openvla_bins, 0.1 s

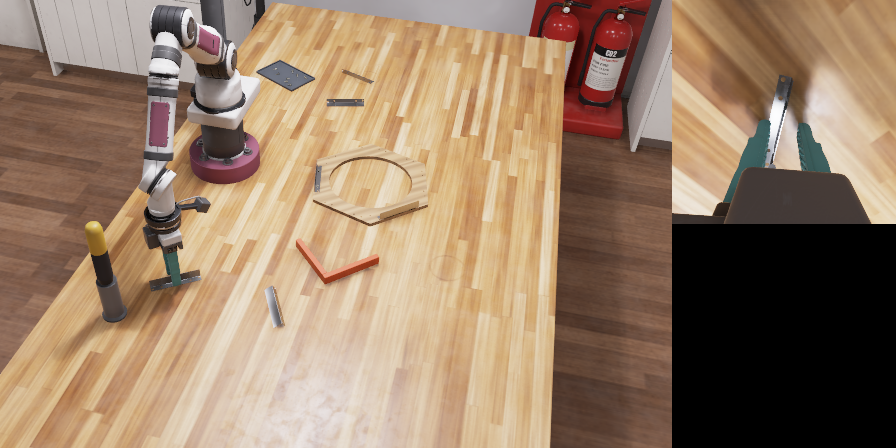R -334 103 1513, -3 75 66, -47 -59 65, 26. Camera 1107, 2 -75 -66

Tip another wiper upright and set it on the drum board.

130 129 127 128 134 134 82
